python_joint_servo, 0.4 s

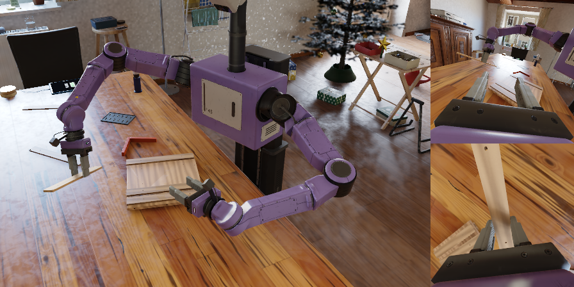R joints 115 47 51 88 103 63 -19, 596 -238 135, 18 29 -94, 48 -86 -18, 36. L joints 40 68 126 102 146 71 -118, 470 160 217, 1 -100 1, -100 -1 0, 58. Torso joints 700. Base. Camera 1127 946 987, -61 -60 -52, -70 72 0
right.servo_j([2.008, 0.823, 0.889, 1.529, 1.793, 1.104, -0.324])
right.gripper.move(0.036)
left.servo_j([0.700, 1.191, 2.205, 1.786, 2.551, 1.238, -2.062])
left.gripper.move(0.058)
torso.move(0.700)
base.move(0.000, 0.000, 0.000)

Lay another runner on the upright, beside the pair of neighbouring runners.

right.servo_j([1.934, 1.001, 1.018, 1.742, 1.899, 0.866, -0.456])
right.gripper.move(0.026)
